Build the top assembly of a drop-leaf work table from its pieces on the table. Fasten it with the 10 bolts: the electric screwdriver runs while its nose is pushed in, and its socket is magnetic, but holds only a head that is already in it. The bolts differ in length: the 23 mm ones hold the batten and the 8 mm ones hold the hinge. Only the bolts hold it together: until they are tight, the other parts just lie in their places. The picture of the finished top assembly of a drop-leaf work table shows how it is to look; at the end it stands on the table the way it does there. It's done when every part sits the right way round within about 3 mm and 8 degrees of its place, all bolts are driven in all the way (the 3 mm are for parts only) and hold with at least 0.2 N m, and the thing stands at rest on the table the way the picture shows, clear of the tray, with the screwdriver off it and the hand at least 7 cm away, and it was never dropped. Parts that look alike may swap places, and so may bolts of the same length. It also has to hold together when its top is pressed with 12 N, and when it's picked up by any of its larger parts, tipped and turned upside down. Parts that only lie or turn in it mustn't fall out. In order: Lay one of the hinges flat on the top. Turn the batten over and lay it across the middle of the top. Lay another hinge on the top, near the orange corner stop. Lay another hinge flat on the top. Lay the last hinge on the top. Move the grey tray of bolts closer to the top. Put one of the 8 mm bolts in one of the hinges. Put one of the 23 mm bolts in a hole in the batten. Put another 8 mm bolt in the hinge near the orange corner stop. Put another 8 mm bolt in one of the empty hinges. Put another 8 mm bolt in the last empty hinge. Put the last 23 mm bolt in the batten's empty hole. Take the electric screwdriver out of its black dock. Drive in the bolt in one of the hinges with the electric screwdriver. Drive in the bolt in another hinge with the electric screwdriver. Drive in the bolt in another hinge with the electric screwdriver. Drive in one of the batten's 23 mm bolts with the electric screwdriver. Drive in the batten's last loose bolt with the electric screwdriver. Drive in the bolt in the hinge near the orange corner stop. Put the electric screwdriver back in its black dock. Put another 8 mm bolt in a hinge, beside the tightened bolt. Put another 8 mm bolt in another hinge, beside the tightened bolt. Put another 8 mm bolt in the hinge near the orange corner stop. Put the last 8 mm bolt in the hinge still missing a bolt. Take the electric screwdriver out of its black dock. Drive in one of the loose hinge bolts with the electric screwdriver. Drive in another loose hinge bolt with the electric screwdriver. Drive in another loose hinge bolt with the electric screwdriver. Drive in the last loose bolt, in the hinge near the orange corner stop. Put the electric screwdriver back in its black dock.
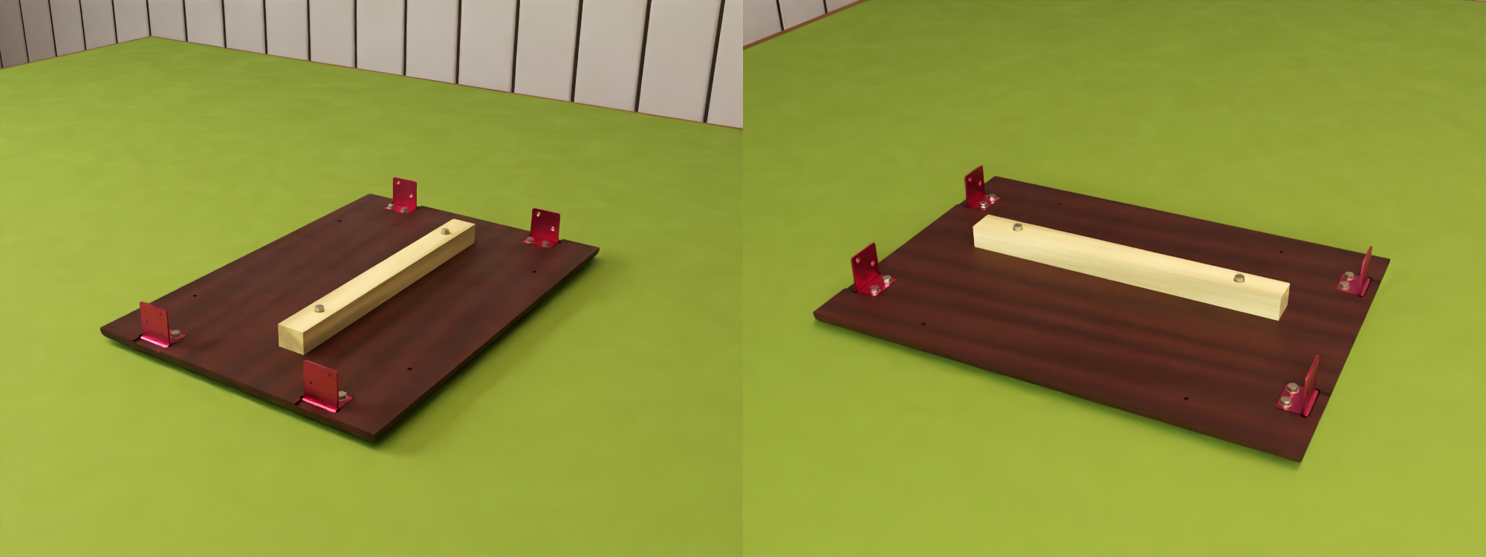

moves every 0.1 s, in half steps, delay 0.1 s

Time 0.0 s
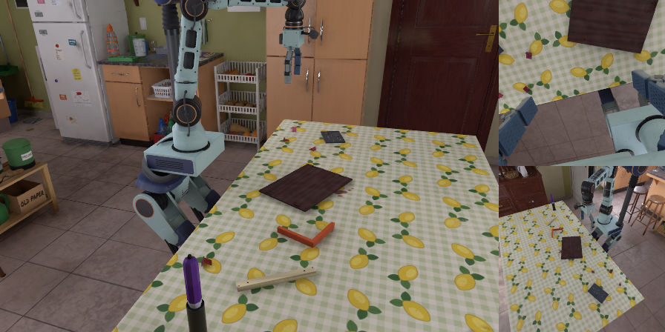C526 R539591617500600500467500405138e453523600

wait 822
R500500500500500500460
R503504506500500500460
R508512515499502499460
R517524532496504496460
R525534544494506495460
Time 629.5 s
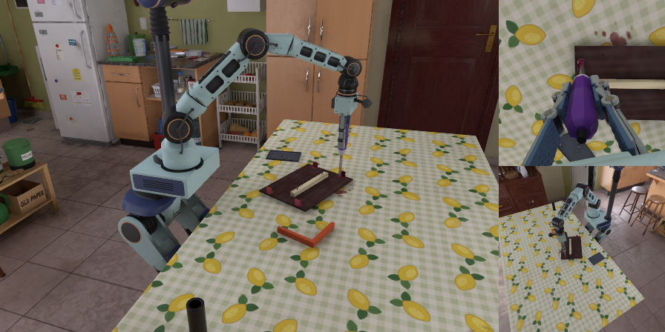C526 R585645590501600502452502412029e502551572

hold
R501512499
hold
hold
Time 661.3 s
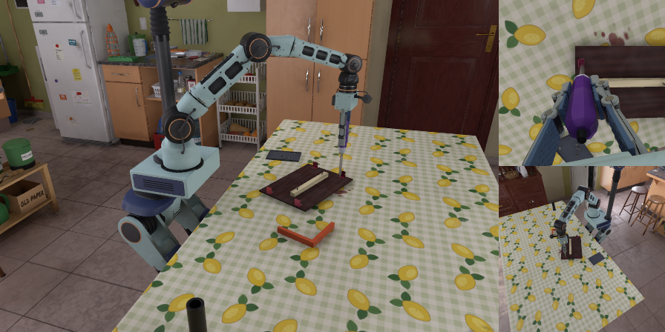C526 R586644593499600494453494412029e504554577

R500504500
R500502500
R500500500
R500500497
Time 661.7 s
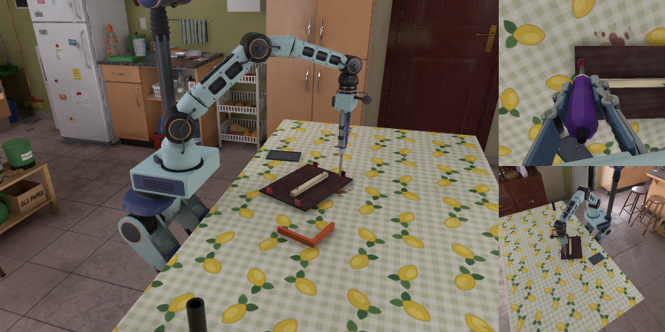C526 R586645593499600494453494412029e504554577

hold
hold
hold
R499502499
hold
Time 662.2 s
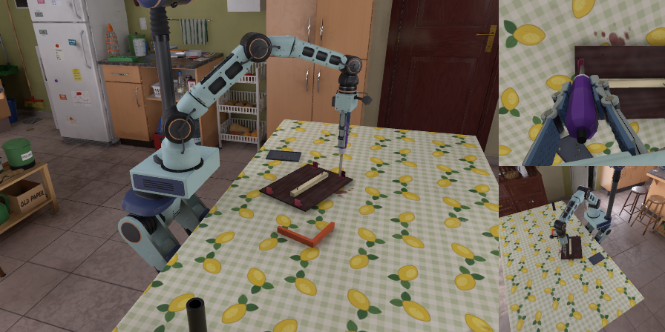C526 R586645593499600494453494412029e504554577

R500504497
hold
hold
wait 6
R499508499
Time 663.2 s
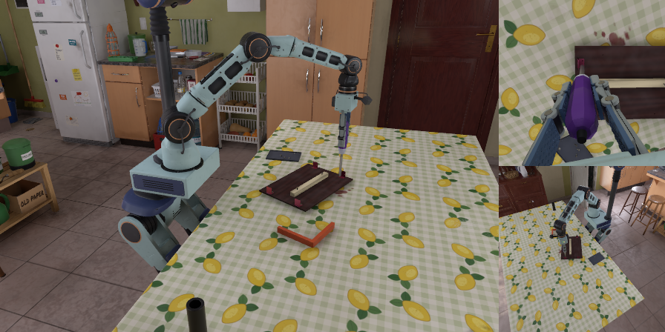C526 R586645592499600495453495412029e504554576

R499512499
R500512497
R500514497
hold
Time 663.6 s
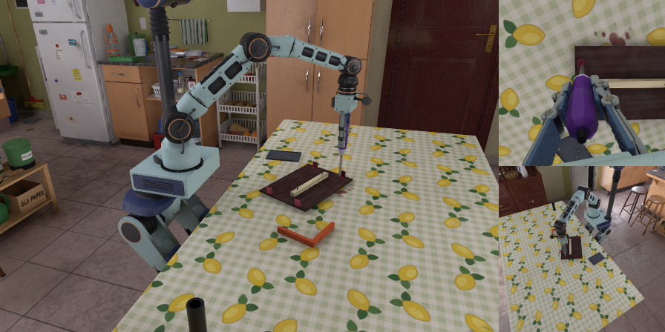C526 R586646592499600495453495412029e504554576

hold
R500512497
hold
hold
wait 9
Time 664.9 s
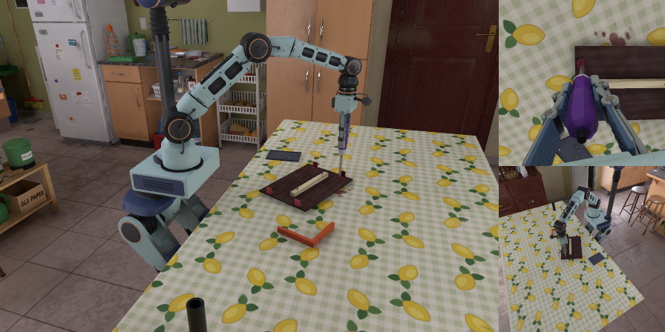C526 R586646592499600495453495412029e504554576

hold
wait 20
R500510497
R500498497497500503500
R504486496
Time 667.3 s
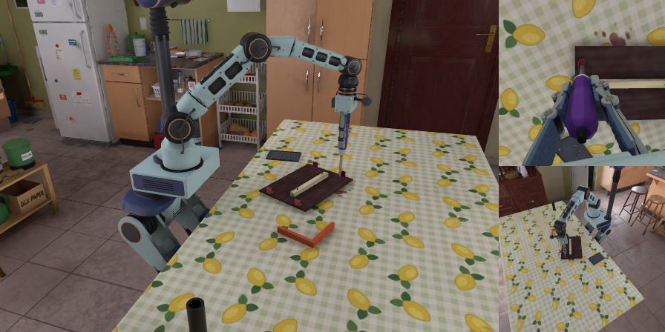C526 R586646592499600495453495412029e504554576

R507482490496500504500
R511480488497500506500
R508486491
hold
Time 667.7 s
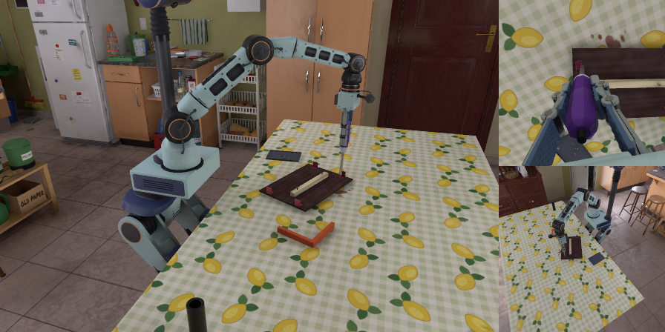C526 R588642591496600493453492412029e506557576

hold
hold
hold
hold
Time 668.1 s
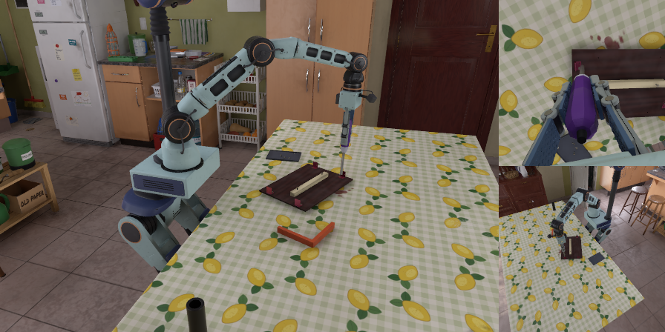C526 R588642590495600493453492412029e507557576

hold
hold
hold
hold
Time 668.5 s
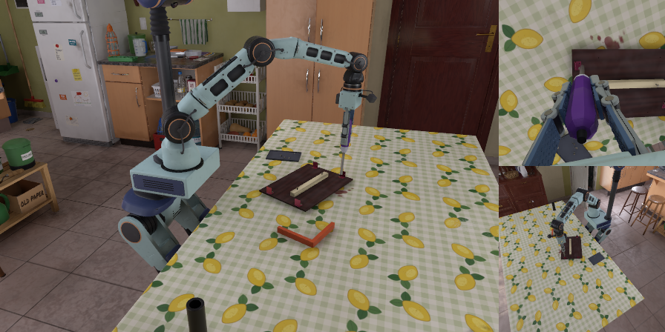C526 R588642590495600493453492412029e507557576

hold
hold
hold
hold
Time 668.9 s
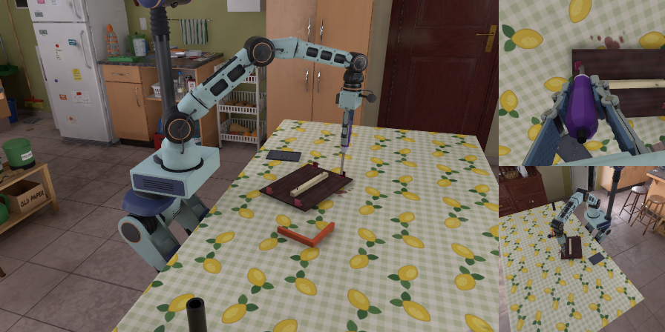C526 R588642590495600493453492412029e507557576

hold
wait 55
R494504500507502498500
R492510500514502497500
R493506499
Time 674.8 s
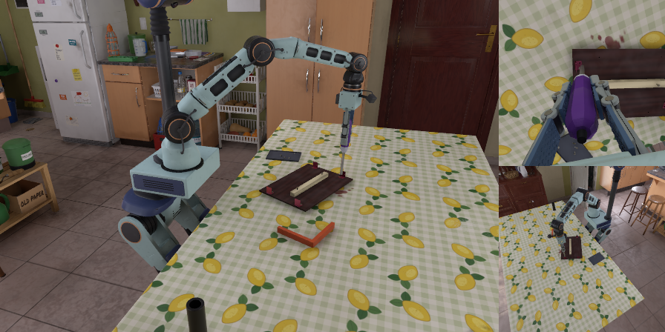C526 R588643590496600495452493412029e506556575

hold
hold
hold
hold
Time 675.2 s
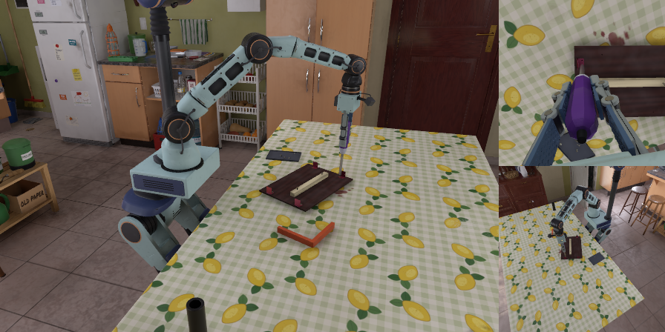C526 R587644590497600499452498412029e505554573

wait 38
R501500499
R501504499
R501504499
R500502500
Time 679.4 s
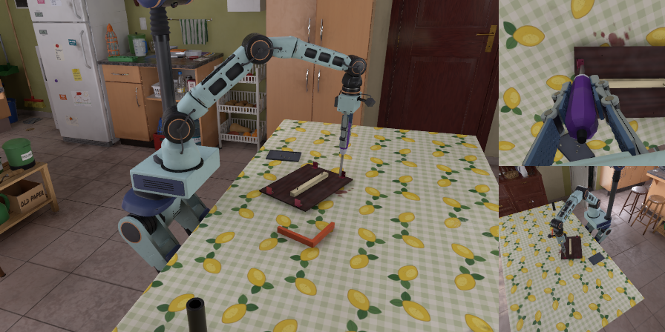C526 R587645590497600499452498412029e505555573

R500502500
R500504500
hold
hold
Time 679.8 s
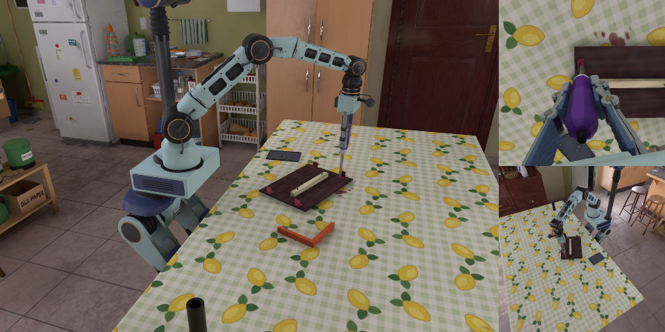C526 R587645590497600499452498412029e505555573

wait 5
R499504499
R499510499
R499514499
R501514499
R500512500
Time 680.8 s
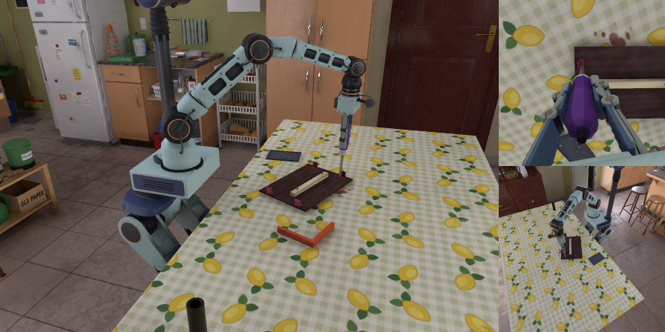C526 R587645590497600500452498412029e505555573

hold
R500510500
hold
R500512500
